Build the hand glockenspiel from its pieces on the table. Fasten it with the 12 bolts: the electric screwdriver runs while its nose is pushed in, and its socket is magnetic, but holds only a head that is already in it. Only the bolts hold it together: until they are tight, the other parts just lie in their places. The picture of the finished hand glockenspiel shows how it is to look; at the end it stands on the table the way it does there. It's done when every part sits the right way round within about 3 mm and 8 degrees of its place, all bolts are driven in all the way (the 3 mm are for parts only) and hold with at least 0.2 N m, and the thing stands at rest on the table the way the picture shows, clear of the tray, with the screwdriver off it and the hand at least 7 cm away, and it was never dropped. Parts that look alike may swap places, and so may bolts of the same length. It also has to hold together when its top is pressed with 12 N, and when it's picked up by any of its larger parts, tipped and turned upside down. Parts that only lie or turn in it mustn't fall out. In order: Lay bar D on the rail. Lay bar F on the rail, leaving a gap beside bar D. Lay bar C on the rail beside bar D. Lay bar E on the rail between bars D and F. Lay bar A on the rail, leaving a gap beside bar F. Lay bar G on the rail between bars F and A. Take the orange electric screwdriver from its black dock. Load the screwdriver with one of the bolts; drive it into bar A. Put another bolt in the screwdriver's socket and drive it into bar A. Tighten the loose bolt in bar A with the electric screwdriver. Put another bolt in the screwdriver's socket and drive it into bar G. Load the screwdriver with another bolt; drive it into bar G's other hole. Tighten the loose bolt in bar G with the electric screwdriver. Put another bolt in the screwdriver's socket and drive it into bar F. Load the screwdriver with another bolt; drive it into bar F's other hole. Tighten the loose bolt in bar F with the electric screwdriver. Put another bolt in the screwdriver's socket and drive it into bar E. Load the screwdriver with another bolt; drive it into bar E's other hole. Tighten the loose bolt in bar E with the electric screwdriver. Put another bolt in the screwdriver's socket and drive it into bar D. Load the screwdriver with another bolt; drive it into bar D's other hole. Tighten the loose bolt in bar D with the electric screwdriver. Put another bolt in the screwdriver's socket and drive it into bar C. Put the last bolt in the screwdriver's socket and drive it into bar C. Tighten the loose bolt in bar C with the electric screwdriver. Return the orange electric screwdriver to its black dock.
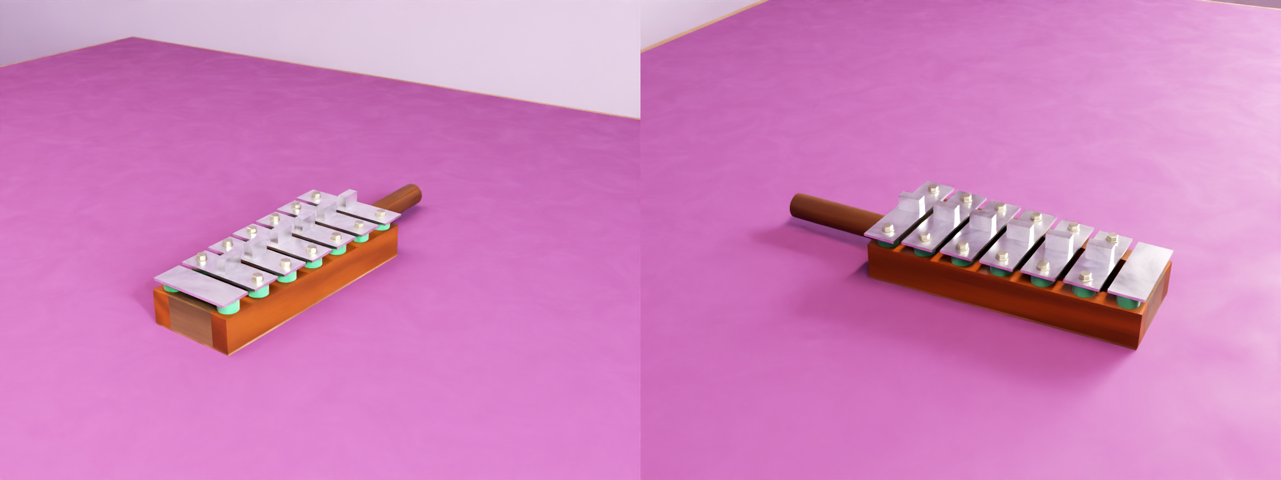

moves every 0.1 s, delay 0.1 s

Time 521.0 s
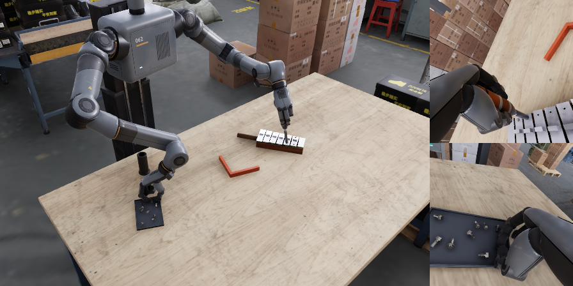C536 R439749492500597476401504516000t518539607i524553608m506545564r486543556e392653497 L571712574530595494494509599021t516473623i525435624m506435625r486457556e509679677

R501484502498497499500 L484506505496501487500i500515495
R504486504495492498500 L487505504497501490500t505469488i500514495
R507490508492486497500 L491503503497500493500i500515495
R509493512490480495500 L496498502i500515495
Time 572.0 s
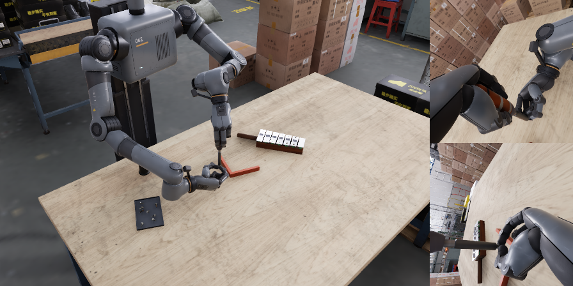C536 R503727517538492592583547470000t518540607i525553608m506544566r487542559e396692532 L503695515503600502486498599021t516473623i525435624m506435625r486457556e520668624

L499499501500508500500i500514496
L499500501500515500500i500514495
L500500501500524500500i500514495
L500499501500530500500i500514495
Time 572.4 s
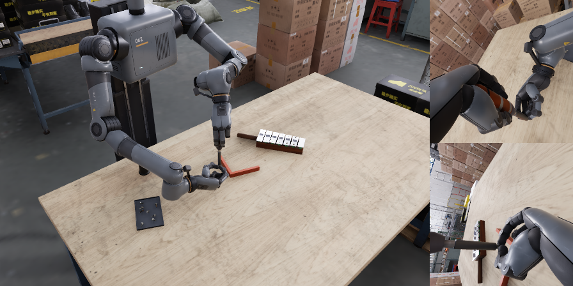C536 R503728517538492592583547470000t518540607i525553608m506544566r487542559e396692532 L503695516503600502503498600021t516473623i525435624m506435625r486457556e522666625

L500498500500531500500i500514496
L500499500500531501500i500514496
L500499500500530501500i500514496
L500498500499525500500i500514495
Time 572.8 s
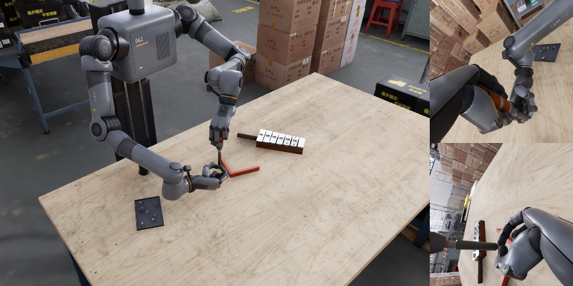C536 R503727517538492592583547470000t518540607i525553608m506544566r487542559e396692532 L503696516504600501548498588021t516473623i525435624m506435625r486457556e524660623

L500498500500505500500i500514495
L500499500500483500500i500514495
L499500501500470500500i500514496
L499500501500465500500i500514496
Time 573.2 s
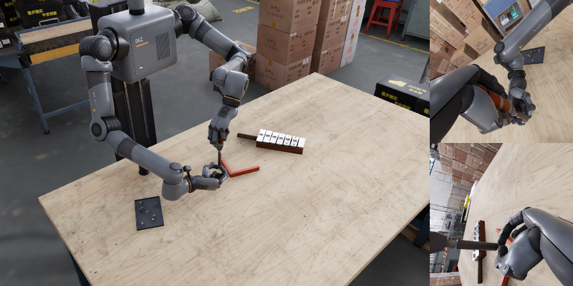C536 R503727517538492592583547470000t518540607i525553608m506544566r487542559e396692532 L503696516504600501545498589021t516473623i525435624m506435625r486457556e524662624

L499500500500463500500i500514496
L499500499500463500500i500514495
L499500499500465499500i500514495
L500500500500468499500i500514495
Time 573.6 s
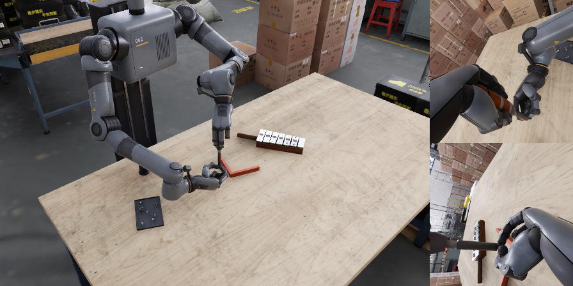C536 R503727517538492592583547470000t518540607i525553608m506544566r487542559e396692532 L503696516502600502491498600021t516473623i525435624m506435625r486457556e521667624

L499500500500476499500i500514496
L499500500500485500500i500514496
L500500500500498500500i500514496
L501500500500510500500i500514495
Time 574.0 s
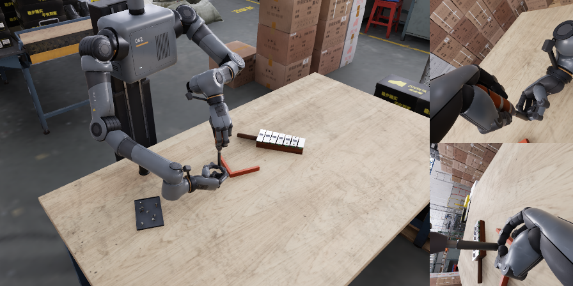C536 R503728517538492592583547470000t518540607i525553608m506544566r487542559e396692532 L503696515502600503462498592021t516473623i525435624m506435625r486457556e518670622

L501500502500515500500i500514495
Ri500496498 L500500502500514500500i500514495
L499499502500511500500i500514496
L498499501500508500500i500514496
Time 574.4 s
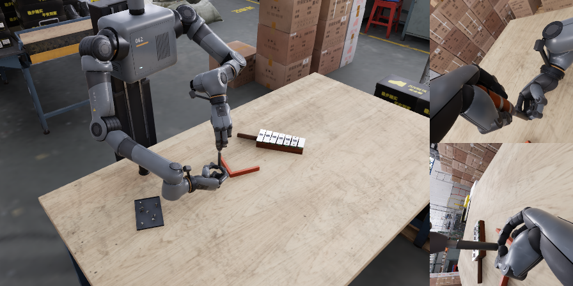C536 R503728517538492592583547470000t518540607i525553608m506544566r487542559e396692532 L503696516502600502481498598021t516473623i525435624m506435625r486457556e520668624

L498500500i500514496
L499500499i500514496
Rt502503499 L500499499i500514495
L501499499i500514495
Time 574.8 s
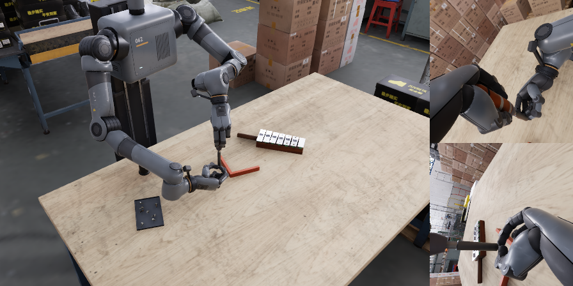C536 R503728517538492592583547470000t518540607i525553608m506544566r487542559e396692532 L503696516503600502486498599021t516473623i525435624m506435625r486457556e520668624

L501499500i500514495
Li500514496
Li500514496
Li500514496
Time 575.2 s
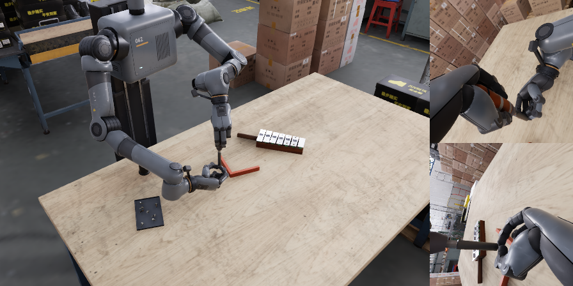C536 R503727517538492592583547470000t518540607i525553609m506544566r487542559e396692532 L503696515503600502486498599021t516473623i525435624m506435625r486457556e520668624

Li500514495
L500500501i500514495
Li500514495
Li500514496
Li500514496e461539494
Li500514496
Li500514495
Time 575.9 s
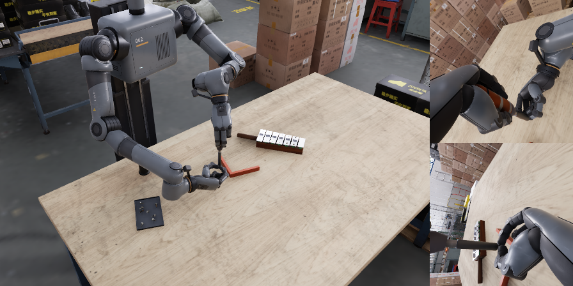C536 R504728517538492592583547470000t518540607i525553609m506544566r487542559e396692532 L503696516502600502486498599021t516473623i525435624m506435625r486457556e511678623

Li500514495
Li500514495
Li500514496m499516493
L499499500i500514496
